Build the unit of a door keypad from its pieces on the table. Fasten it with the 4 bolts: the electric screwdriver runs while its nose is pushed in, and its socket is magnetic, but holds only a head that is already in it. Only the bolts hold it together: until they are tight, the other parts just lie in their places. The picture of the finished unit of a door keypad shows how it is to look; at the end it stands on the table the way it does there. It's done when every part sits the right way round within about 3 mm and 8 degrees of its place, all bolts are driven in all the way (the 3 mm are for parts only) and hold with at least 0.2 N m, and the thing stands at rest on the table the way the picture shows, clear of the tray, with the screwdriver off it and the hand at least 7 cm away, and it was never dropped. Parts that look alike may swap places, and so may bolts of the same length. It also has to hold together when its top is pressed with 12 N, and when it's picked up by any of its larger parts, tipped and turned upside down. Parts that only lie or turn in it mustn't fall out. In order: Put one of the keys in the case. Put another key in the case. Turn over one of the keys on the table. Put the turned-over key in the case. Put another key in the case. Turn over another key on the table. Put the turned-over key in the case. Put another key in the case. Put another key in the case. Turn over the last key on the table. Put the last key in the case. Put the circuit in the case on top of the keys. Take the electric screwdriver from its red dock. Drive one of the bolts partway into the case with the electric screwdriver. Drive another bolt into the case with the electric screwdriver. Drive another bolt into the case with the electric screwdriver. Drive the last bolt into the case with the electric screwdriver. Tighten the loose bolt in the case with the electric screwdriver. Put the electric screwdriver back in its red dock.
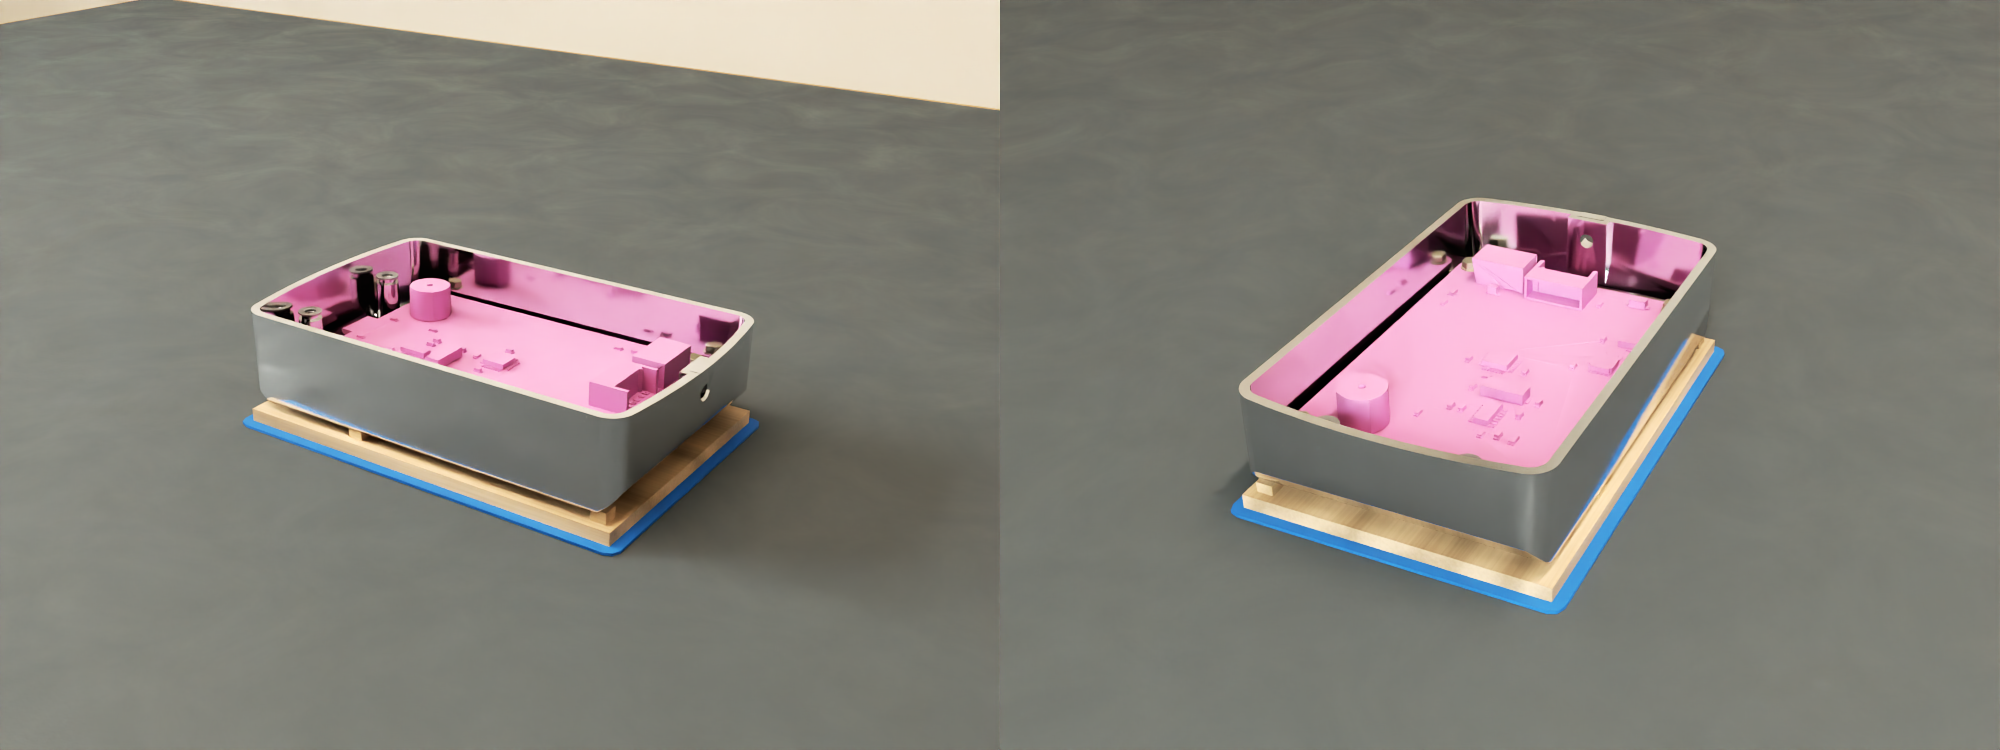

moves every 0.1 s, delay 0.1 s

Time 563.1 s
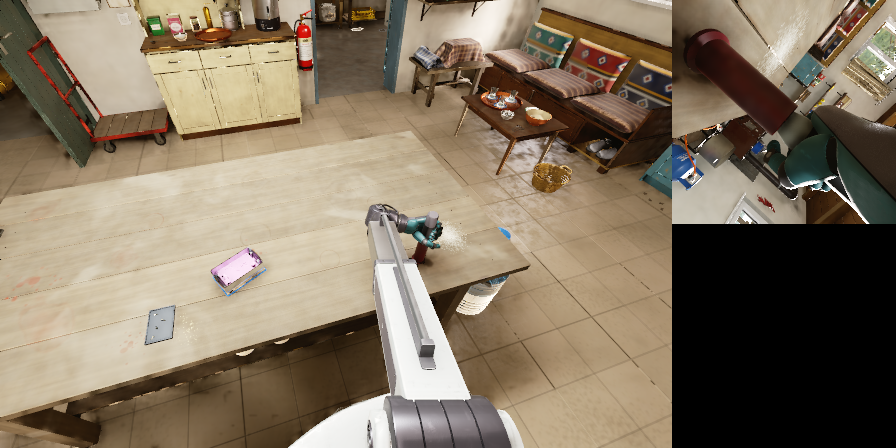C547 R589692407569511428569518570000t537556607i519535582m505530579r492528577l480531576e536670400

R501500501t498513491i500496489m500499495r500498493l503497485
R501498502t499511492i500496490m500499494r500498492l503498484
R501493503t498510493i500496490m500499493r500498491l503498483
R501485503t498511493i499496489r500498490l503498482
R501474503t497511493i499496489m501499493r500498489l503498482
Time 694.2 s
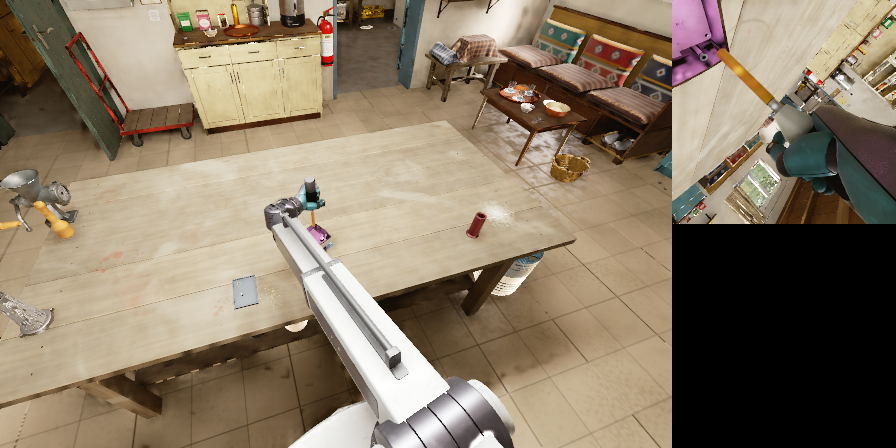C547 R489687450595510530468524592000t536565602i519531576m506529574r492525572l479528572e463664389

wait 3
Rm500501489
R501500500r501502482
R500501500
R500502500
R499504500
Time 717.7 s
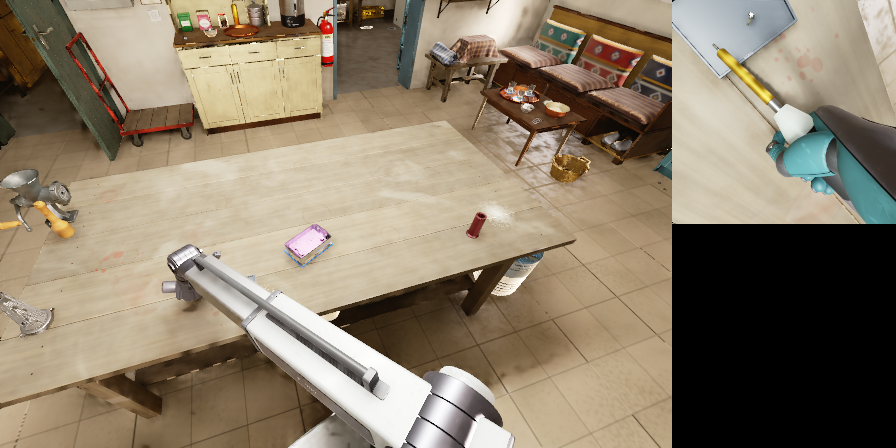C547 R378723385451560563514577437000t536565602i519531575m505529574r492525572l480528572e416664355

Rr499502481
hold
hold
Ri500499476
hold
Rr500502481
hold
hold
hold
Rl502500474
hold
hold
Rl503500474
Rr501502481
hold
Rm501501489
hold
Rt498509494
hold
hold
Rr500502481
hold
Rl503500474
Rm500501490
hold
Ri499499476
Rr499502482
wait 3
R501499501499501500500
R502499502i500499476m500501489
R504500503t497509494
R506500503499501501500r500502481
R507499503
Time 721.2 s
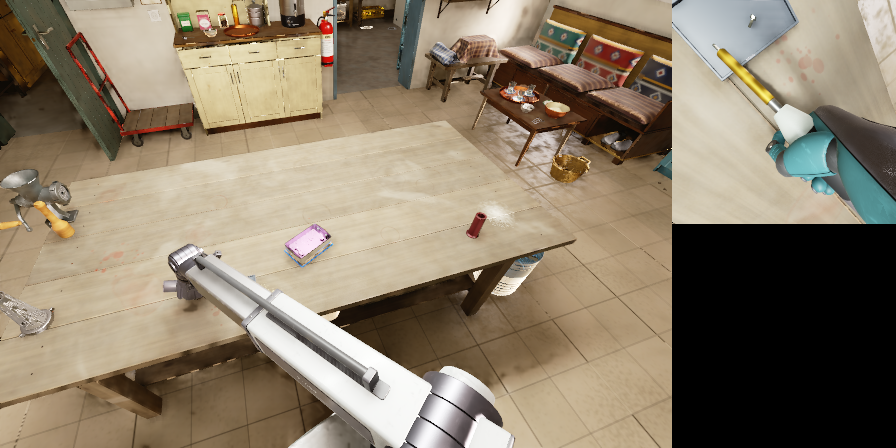C547 R379723386452561563513576437000t537565601i519531575m506529574r491525572l479528572e416664355

R506499504
R506499504
R507499504500501501500
R507499504
R507499504r501502481
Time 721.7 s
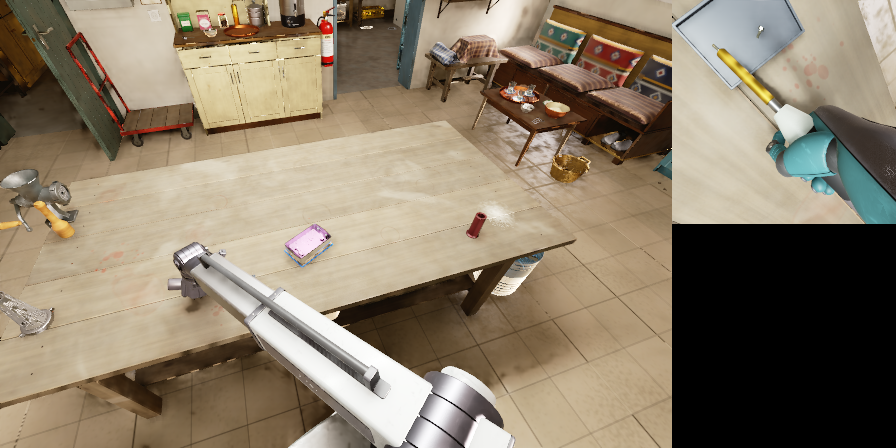C547 R382723388453560564512577437000t537566601i519531575m506529574r492525572l479528572e419664356

R507499504
R506499504499501501500
R506499504i501499476
R506499504
R505499503
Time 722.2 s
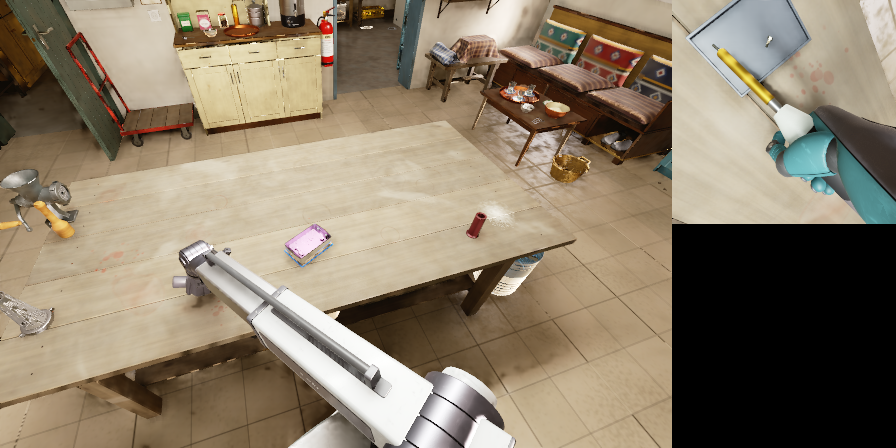C547 R385723390453560564511577437000t537566601i519531575m506529574r492525572l479528572e421664357

R504499502
Rr500502481
hold
Ri500499476
hold
hold
hold
Rr499502481
Rt497509495
hold
hold
hold
hold
Ri499499476r500502481
hold
hold
hold
Rm500501490
hold
Ri500499476
Rr501502481
hold
hold
hold
hold
hold
Rr500502481
Ri501499476
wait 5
R502499499
R503499499500499500500i500499476
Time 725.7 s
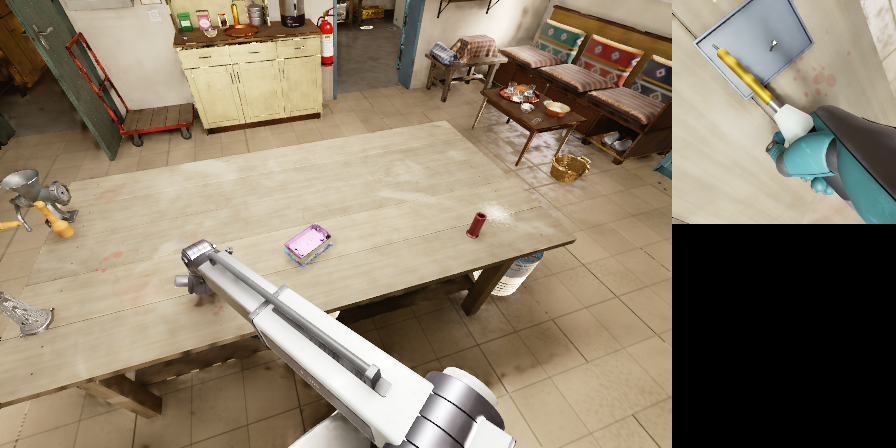C547 R386723390453560564511577437000t537565602i519531575m505529574r492525572l479528572e423664358

R504500498500497500500r499502481
R504500499499497501500
hold
R501499500
hold
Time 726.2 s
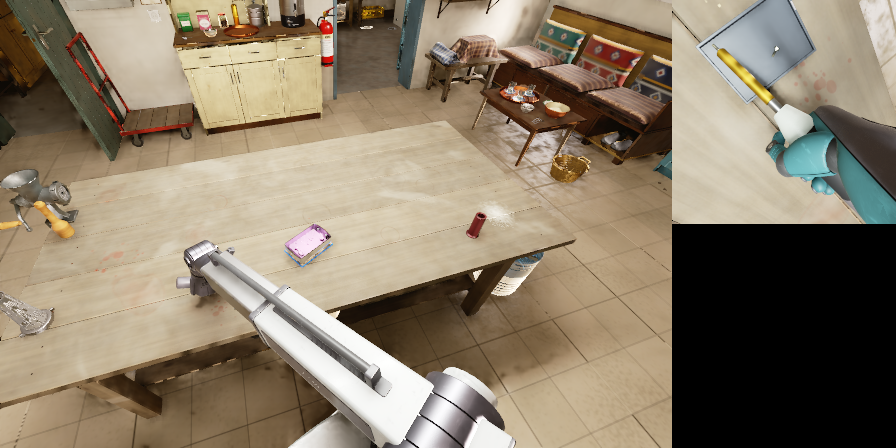C547 R387723389451560563513577437000t537565602i519531575m505529574r491525572l479528572e424664358

Rr500502481
hold
hold
hold
hold
hold
hold
hold
Rr501502481
hold
Ri499499476
hold
hold
Rr500502481
hold
hold
Ri500499476
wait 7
Ri501499476
Rr499502481
hold
hold
hold
hold
Rr500502481
Ri500499476
hold
hold
hold
hold
hold
Rm501501489
hold
Rr501502481
hold
hold
hold
hold
Rr500502481
Rt498510494m500501490
hold
hold
hold
Ri499499476
hold
hold
hold
Rt497510493m500501489r499502481
hold
hold
Ri500499477
Rr500502481
hold
R501499501
hold
R502499501
R503499501
R503499501
R503499501499499501500
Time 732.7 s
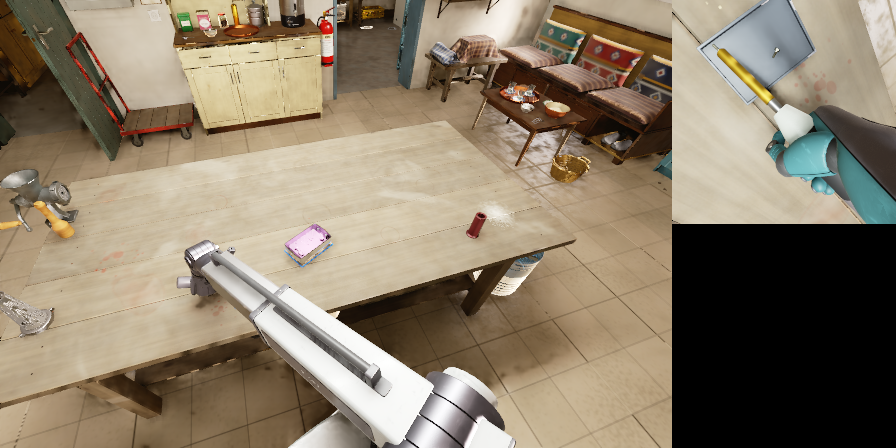C547 R388723389451560563513577437000t537565602i519531576m506529574r492525572l479528572e425664358

hold
hold
Ri501499476
Rr501502481
Rm499501490
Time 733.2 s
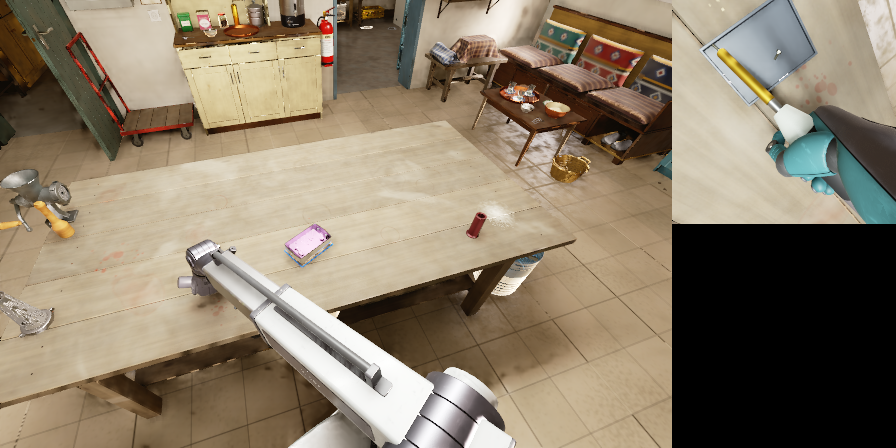C547 R388723389450560562514576437000t537565602i519531575m506529574r492525572l479528572e425663358

Rt497510494
hold
hold
Ri500499476m500501490r500502481
hold
hold
hold
Rm501501490
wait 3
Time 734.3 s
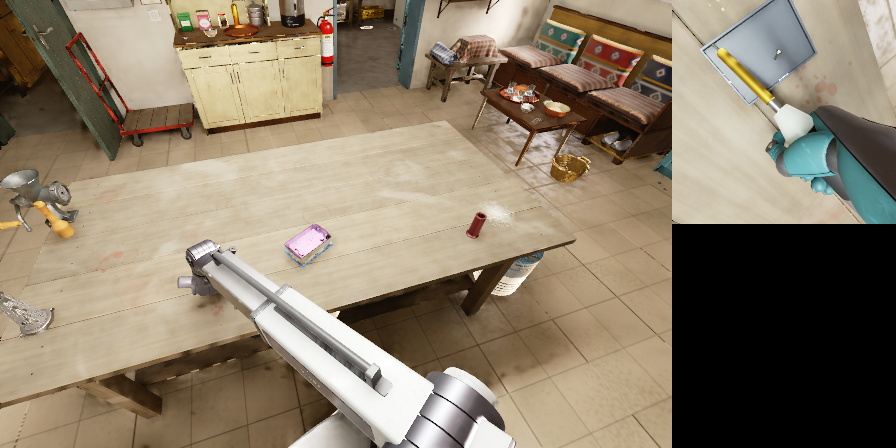C547 R388723389450560562514576437000t536565602i519531575m506529574r492525572l479528572e425663358

Rt496510494
hold
Ri499499477
Rr499502481
hold
hold
Rm500501490
Ri500499476r500502481
hold
hold
Rt498510494
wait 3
Ri501499476
R501499501500501501500
R501499501501501501500t497510493r501502481
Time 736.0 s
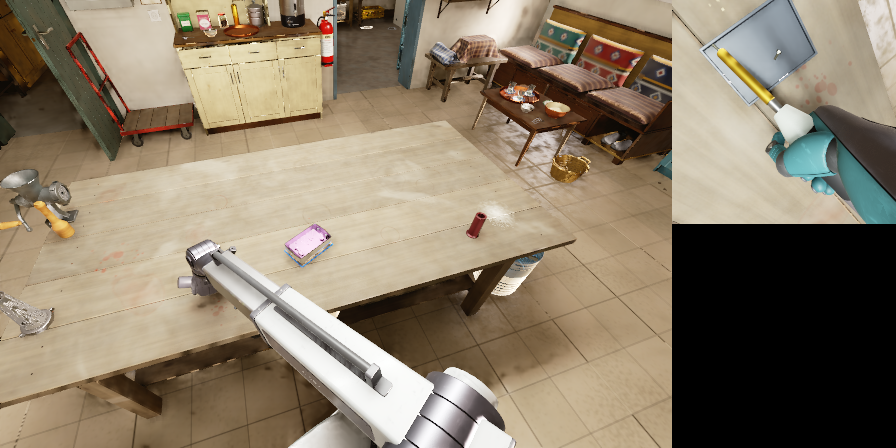C547 R388723389450560562514576437000t537565603i519531575m506529574r492525572l479528572e425663358

R501498502503502502500
R501497503506504504500
R502496503508506505500
R502496503509506505500r500502481
R502496503510506505500
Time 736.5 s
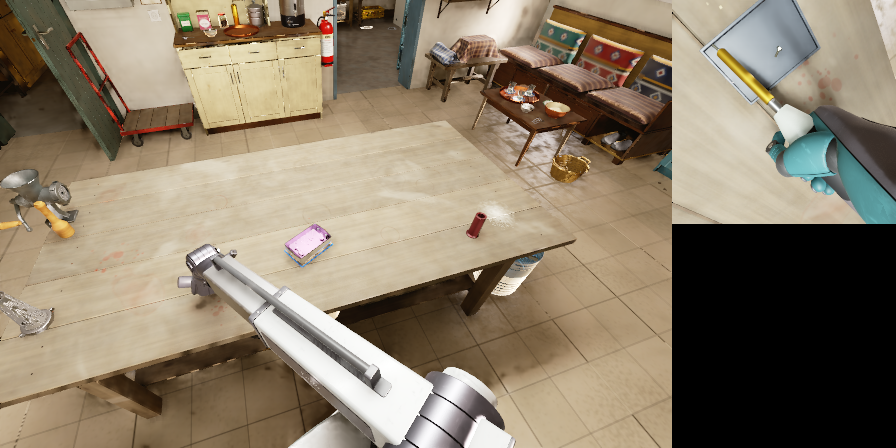C547 R388721391452553570507582443000t537565602i519531575m506529574r492525572l479528572e427664354

R502496503510506505500i500499477
R502496502508505505500
R502497502506504504500m499501489
R502498502503502503500
R501499501501501502500
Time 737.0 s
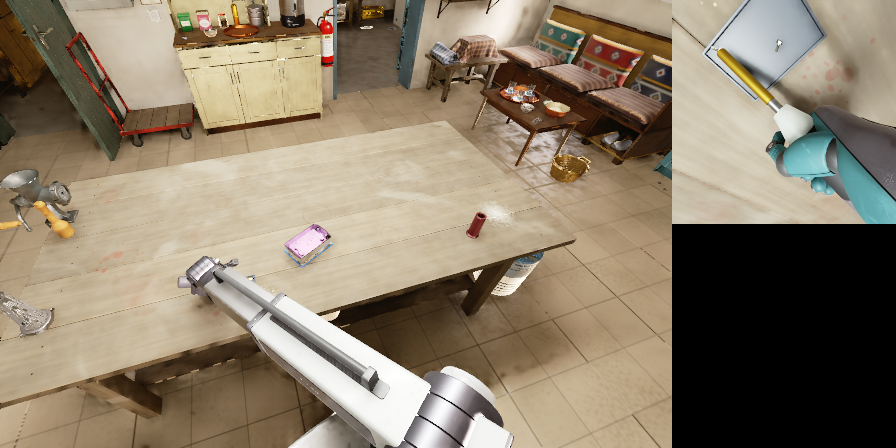C547 R389719392456536582496591458000t537565602i519531575m505529574r492525572l479528572e429667347

hold
hold
Rm500501490
hold
Rm501501490
Rr499502481
hold
hold
Ri499499476
Rr500502481
hold
hold
hold
Ri500499477
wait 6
Rr501502481
hold
hold
Ri501499477r500502481
Rm500501489
hold
hold
hold
hold
Rt498510494
Ri500499477
hold
R501499500
R502499501501500501500
R502498502503502502500
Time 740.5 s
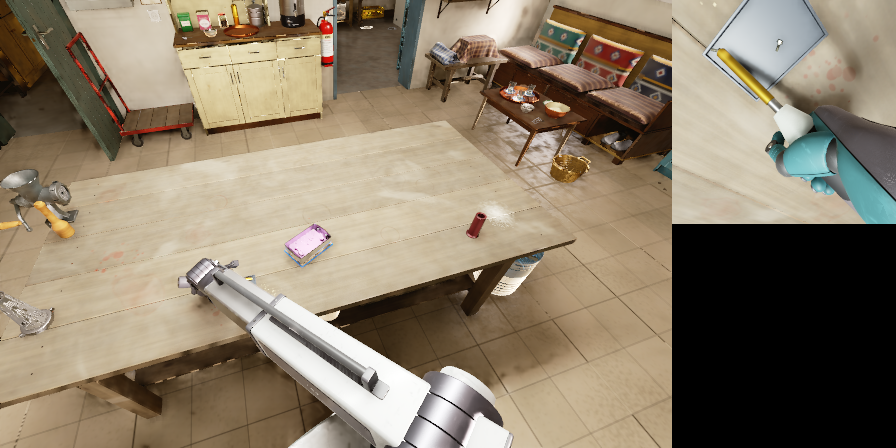C547 R389719392456535583496591459000t537565602i519531575m506529574r492525572l479528572e429667346

R502497502506504504500
R502495502508505505500
R503495502509506505500r499502481
R502495503509506505500
R502495502509506505500
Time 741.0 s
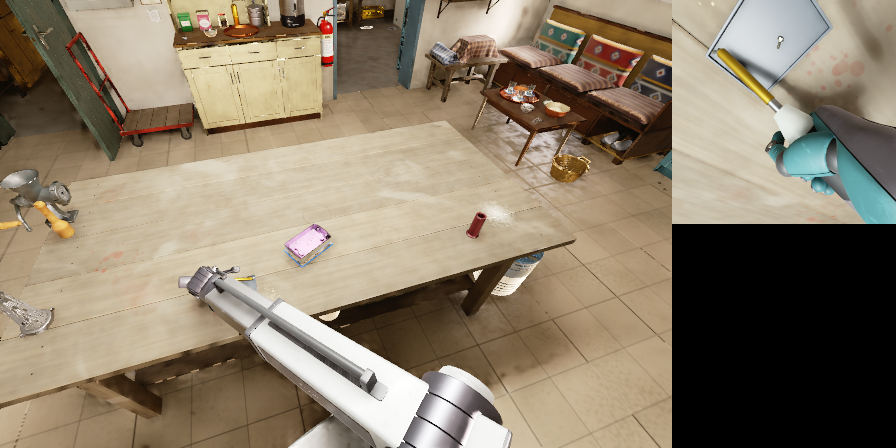C547 R390717394461523589488595471000t537565602i519531576m506529574r492525572l479528572e430670342

R503496502509506505500i499499476
R503496501510506505500t497510493r500502481
R503496502510506505500
R503496501509506505500
R503496501509506505500
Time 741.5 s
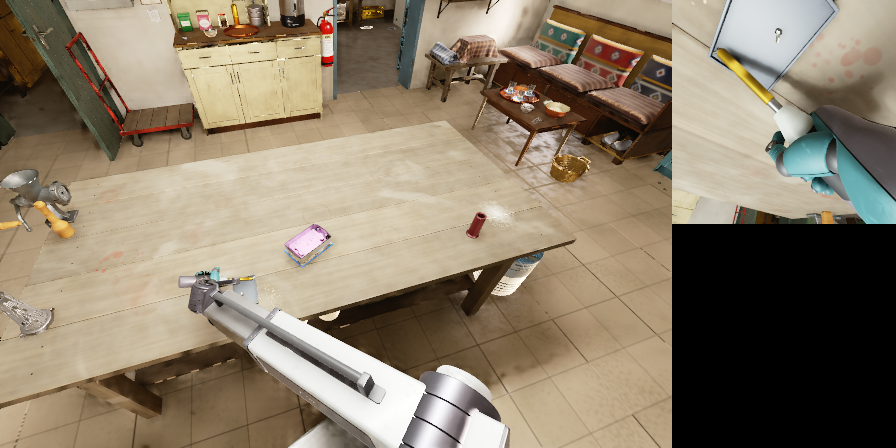C547 R391714395470503595479597490000t537565602i519531575m506529574r492525572l479528572e429675335

R502496500508505505500
R502496501506504504500
Ri500499477
hold
R500499500500500501500
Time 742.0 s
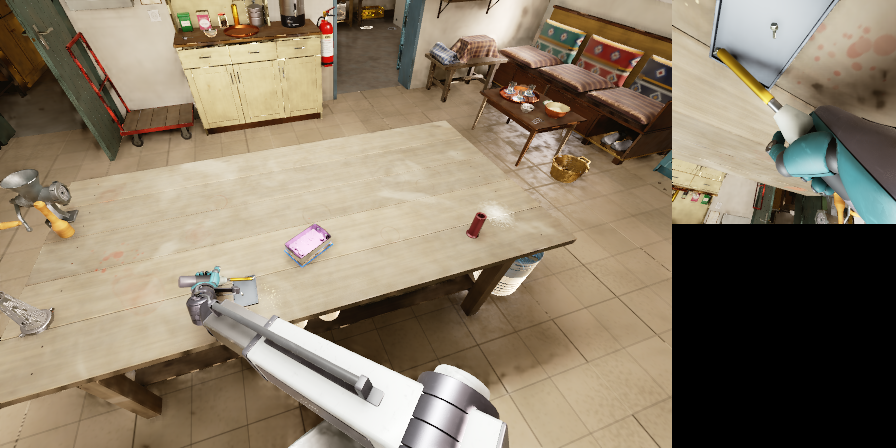C547 R392712395477489597472596505000t537565601i519531575m506529574r492525572l479528572e429679332

hold
Rt497510494
hold
Rr501502481
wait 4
Rt496510494r500502481
hold
hold
Ri501499477
hold
hold
Rt497510494
Rm500500490
hold
hold
Ri500499477
Rr499502481
hold
Rt498510493
R501500500498499500500
R501502499496498499500m500501490
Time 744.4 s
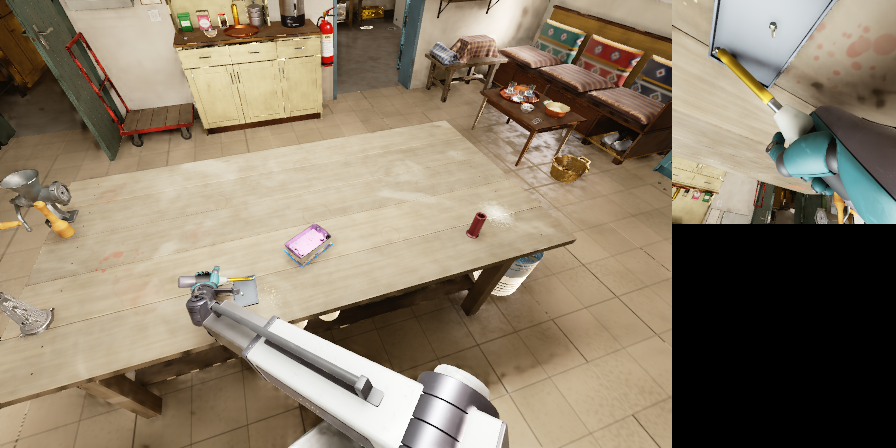C547 R392712395477488597472596505000t536565602i519531575m505529574r491525572l479528572e429680331

R501503500494497498500r500502481
R500503500492496497500
R499504500490495497500
R498504500490494497500
R498503500489494497500
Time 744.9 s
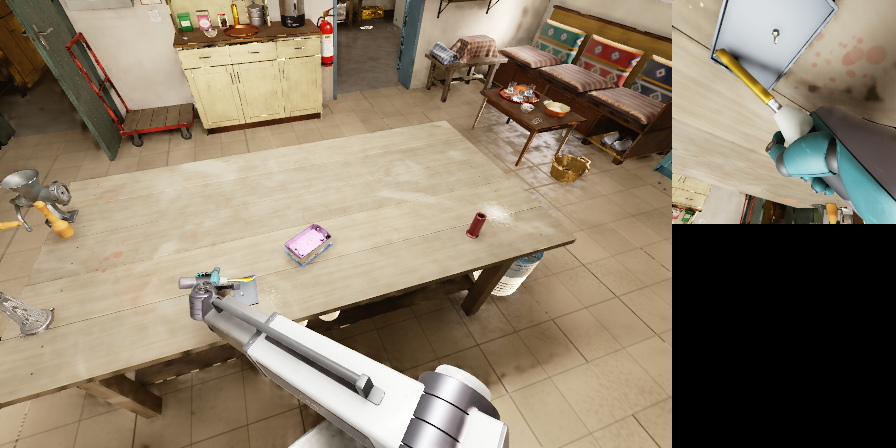C547 R392714394470501595478597492000t537565602i519531575m505529574r492525572l479528572e430675335

R499503500489494497500
R499503500489494497500r501502481
R499503499489494497500
R498503499489494497500
R499504499489494496500
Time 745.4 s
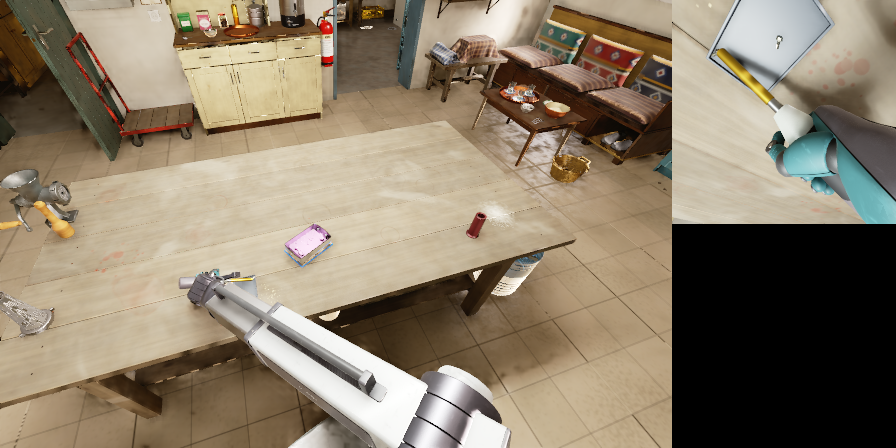C547 R390717393461521590488595473000t537565602i519531575m505529574r492525572l479528572e430670341

R499504500490494496500
R499502500491495498500
R499501499493497499500t497510494
R500501499496498500500r500502481
R501500500498499500500i499499477
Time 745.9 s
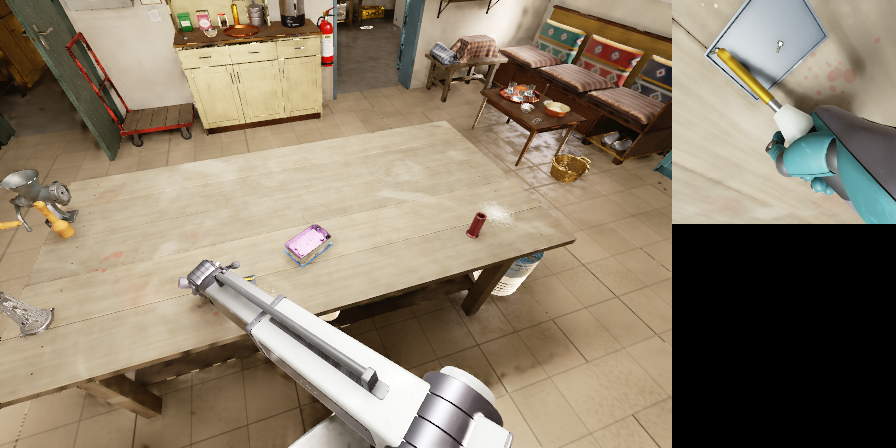C547 R389719392455535582496591459000t537565602i519531575m505529574r492525572l479528572e429667346

R501500501
hold
hold
Ri500499477
hold
hold
hold
Rr499502481
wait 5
Rr500502481
hold
hold
hold
hold
Ri501499477r501502481
Rt496510494
Rm501501490
Ri500499477
hold
hold
Rm500501490
hold
Rt497510494r500502481
hold
hold
hold
hold
R501499503499501501500
R501500504498501501500t498510493r499502481
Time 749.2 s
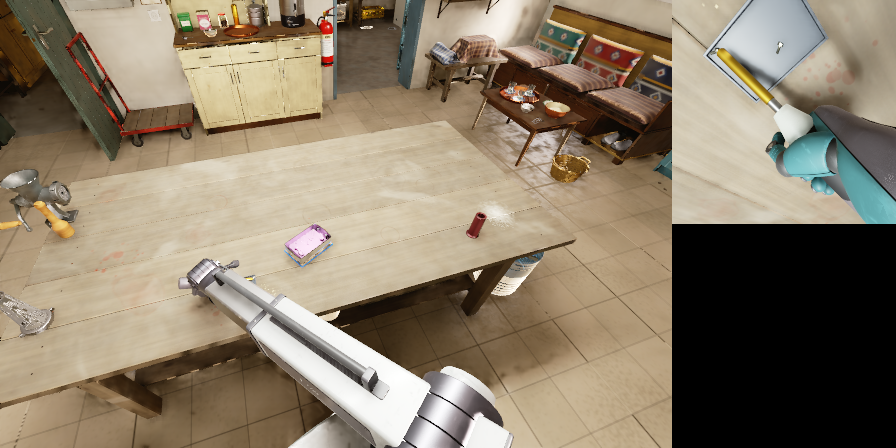C547 R389719392455536582497591459000t536565603i519531575m506529574r492525572l479528572e429667346

R501501502496499500500m500501490
R500501500494497498500
R500501499492496498500
R499502499490495497500
R499502498489494496500
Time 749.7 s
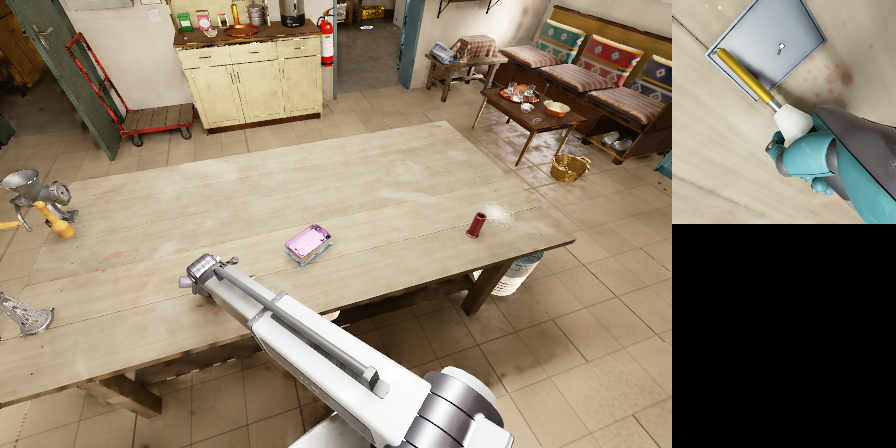C547 R389720392454543578501588452000t537565602i519531575m506529574r491525572l479528572e428666349

R499503497489493496500r500502481
R500502497489493496500
R500502498489494496500
R501502498489494496500
R501502498489494495500
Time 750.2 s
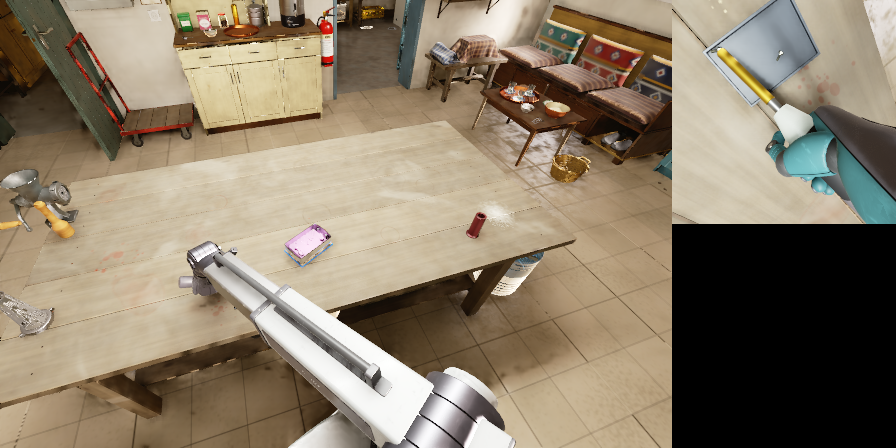C547 R389723390450561562514576437000t537565602i519531575m506529574r492525572l479528572e426663359

R501502497489494495500
R500501497490495496500t497510494i499499477r501502482
R501501499492496497500
R501500500
R501499500498499499500
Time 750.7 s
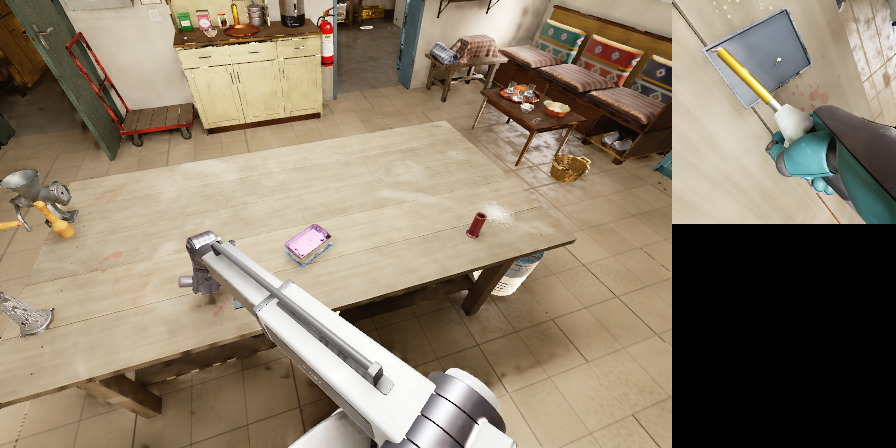C547 R389724387449572547525565428000t537565602i519531575m506529574r492525572l479528572e423663365

hold
Ri500499477
hold
Rr500502481
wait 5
Rt496510494
hold
hold
hold
Rr499502481
hold
hold
hold
hold
Rr500502481
Rt497510493
hold
hold
hold
Rt498509494r501502481
Ri501499477
hold
hold
hold
Ri500499477
hold
hold
hold
Rr500502482
hold
hold
R500498500
R500496499i499499477
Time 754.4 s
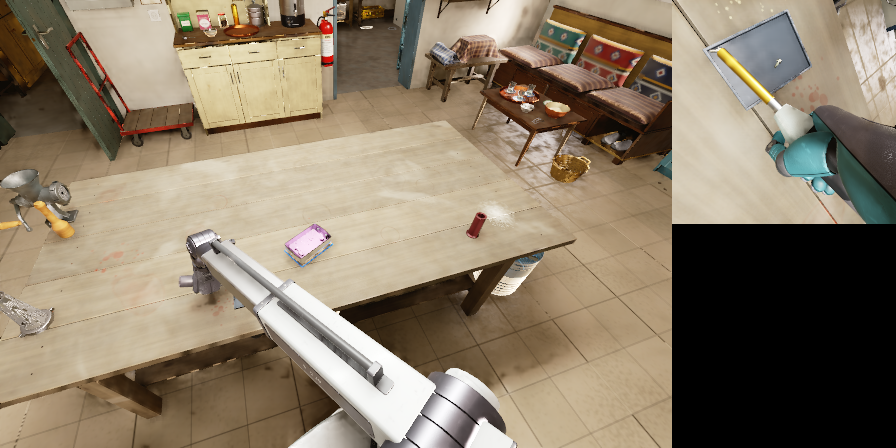C547 R389724387449573546526564427000t537565601i519531575m506529574r492525572l479528572e423663366

R499493499
R497491498
R496491498r499502481
R494491496
R493492494
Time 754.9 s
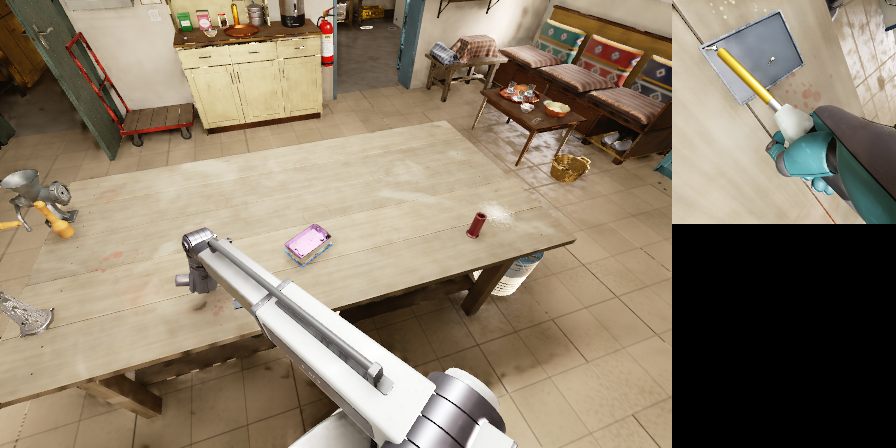C547 R386721386449573546526564427000t537565601i519531575m506529574r491525572l479528572e421660365

R494494494
R496496496
Ri500499477r500502481
Rt497510494m499501490
hold
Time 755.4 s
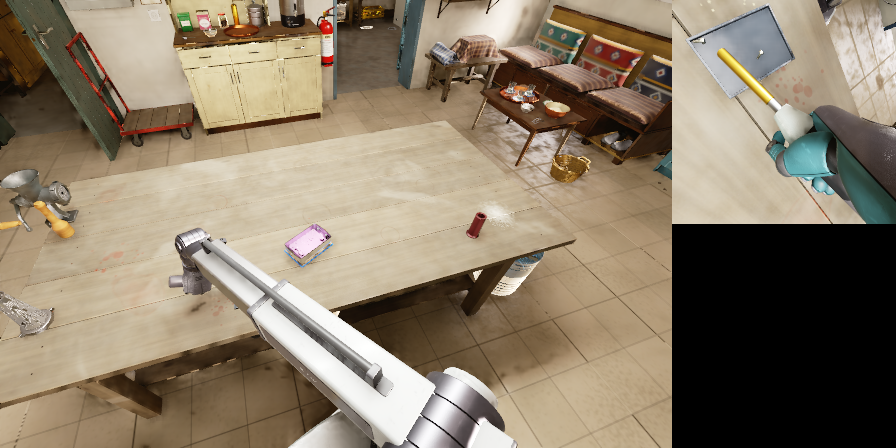C547 R384719384449573546526564427000t537565602i519531575m505529574r492525572l479528572e419658363

hold
Rm500501490
Rr501502481
hold
Rt496510494
hold
Rm501501490
hold
hold
hold
hold
Rt497510494r500502481
Ri501499478
Rm500501490
hold
hold
hold
Ri500499478
Rt498510493
hold
hold
hold
Rr499502481
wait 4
Rr500502481
Ri499499478
hold
Rt497510494
hold
R500496503499502500500
R500492507499504500500r501502481
R499488513499509501500i500499478
R498484520498513502500
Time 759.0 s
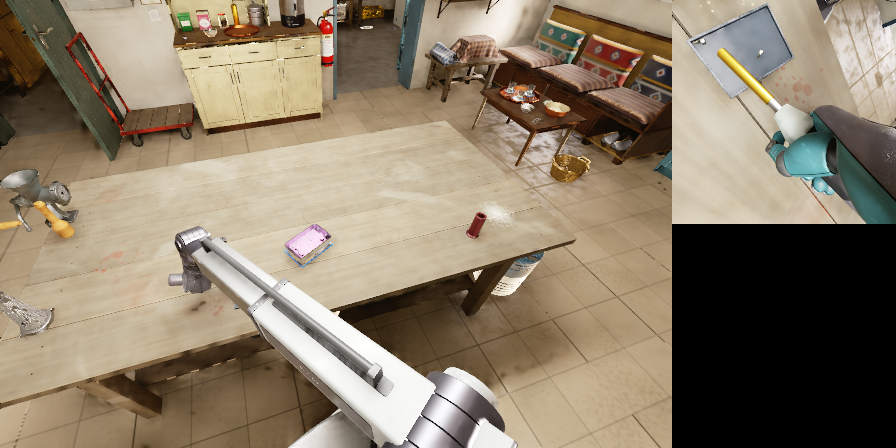C547 R384718385451573547524563426000t537565602i519531575m506529574r492525572l479528572e419657364

R498482524497517502500
R499482526496518502500t496510494
R501483526496519502500
R502484526497519503500
R504486525497519503500
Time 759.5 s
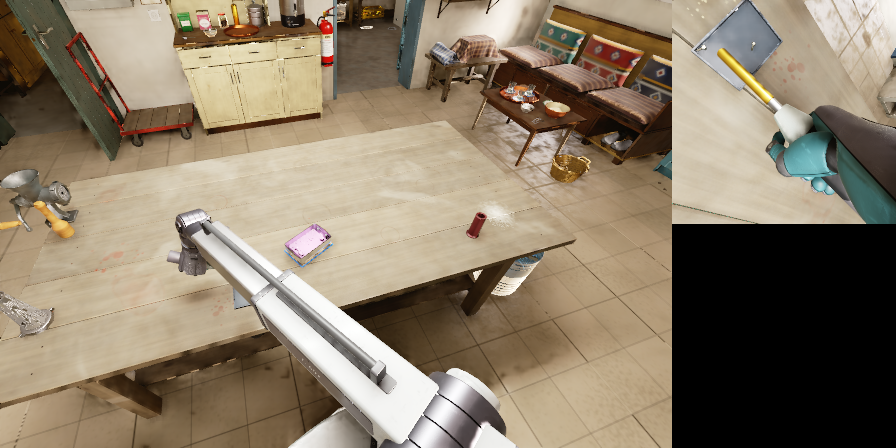C547 R384710398464574556498560420000t537565602i519531575m506529574r492525572l479528572e418651374

R506486525496518503500r500502481
R507487525495518502500
R509488525495518502500
R511490524495519502500
R512491522495519503500
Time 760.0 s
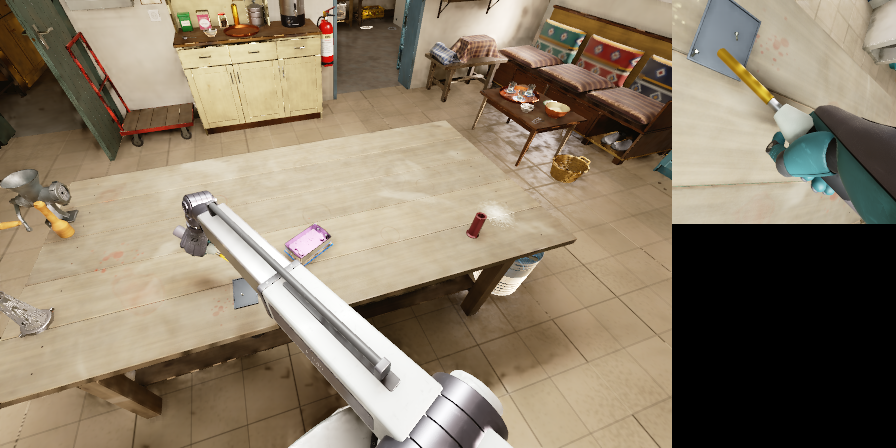C547 R387704411480577560468553422000t536565602i519531575m506529574r492525572l479528572e420646385

R513491521495518503500t497510494
R515491521495518503500
R517492520495518502500
R518493518495518502500
R518494516494518503500
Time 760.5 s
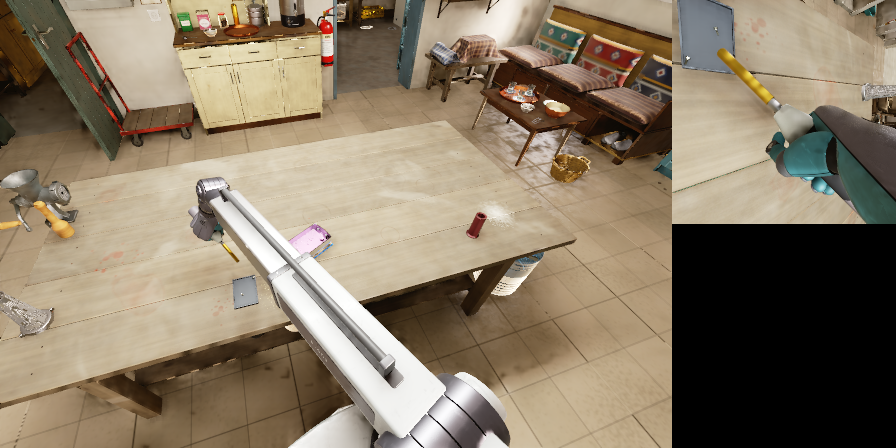C547 R395700422497582557441545433000t536565603i519531575m506529574r492525572l479528572e427643394

R518495514494518503500m499501490
R519496513494518502500t498510493
R520497511494518502500i501499478r499502481
R521497510494518503500m500501490
R521498508494518503500
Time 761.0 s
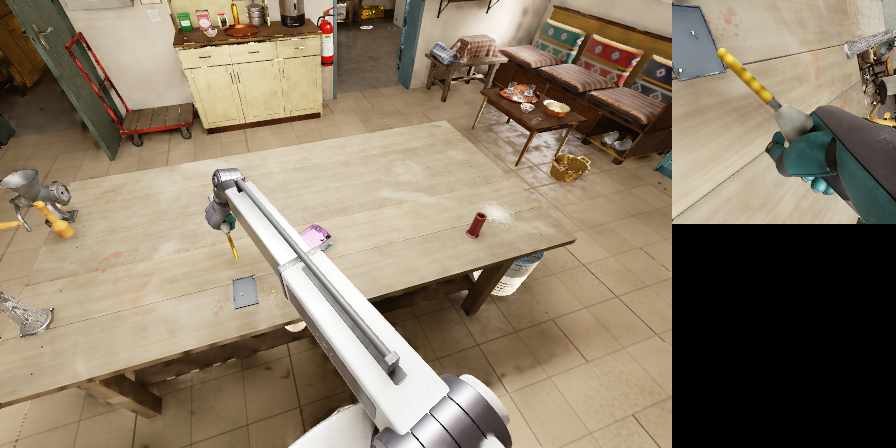C547 R405699429511588547420536452000t537565602i519531575m505529574r492525572l479528572e435641401

R522499507493518503500
R521500505493517503500
R522500504493517503500i500499478r500502481
R522501503493518502500m501501490
R521502501493518502500
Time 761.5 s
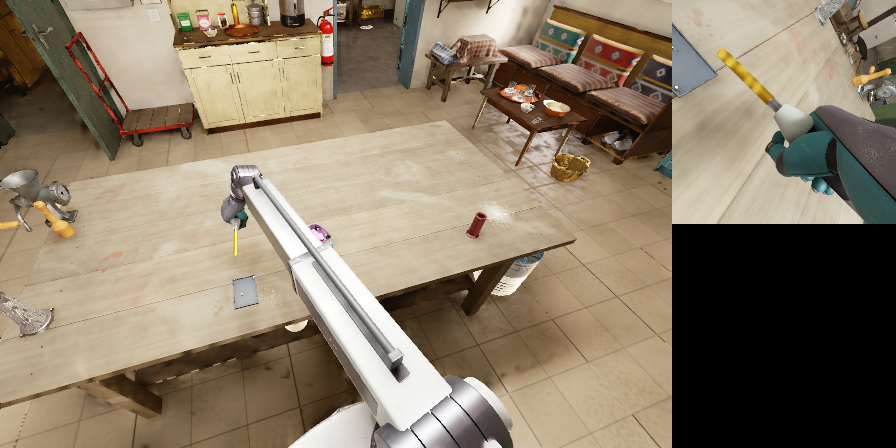C547 R416699432519593531406526477000t537565602i519531575m505529574r491525572l479528572e446642404

R521502500493518503500
R522503497493517503500
R522504495493517503500t497510494
R521504494492517503500r501502481
R519504493492517502500
